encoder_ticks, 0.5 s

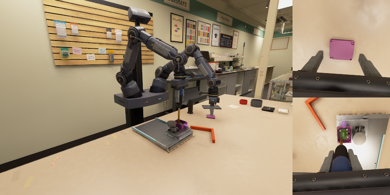R joints -21 42 -8 85 -16 59 18, 521 -99 963, 0 1 -100, 11 -99 -1, 32. L joints 0 54 -13 84 -15 40 32, 539 259 803, 0 0 -100, -48 88 0, 85. Torso joints 531. Base. Camera 997 -693 1163, -78 58 -24, 60 80 -4
1812,2528,1960,3012,1867,2721,2248,32,2053,2666,1905,3008,1872,2499,2418,85,531,0,0,2048

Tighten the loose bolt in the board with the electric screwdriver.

1812,2534,1959,3016,1864,2712,2250,22,2053,2666,1905,3008,1872,2499,2418,85,530,0,0,2048
